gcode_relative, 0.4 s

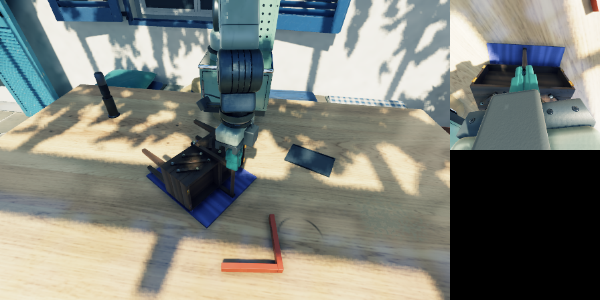R 449 36 138, 0 0 -100, 95 -32 0, 5. Camera 816 61 502, -74 -9 -66, -14 99 1

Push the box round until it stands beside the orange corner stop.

G91 G1 X-0.1 Y-0.3 Z0.0 A-0.1 B0.0 C7.6 S0.0
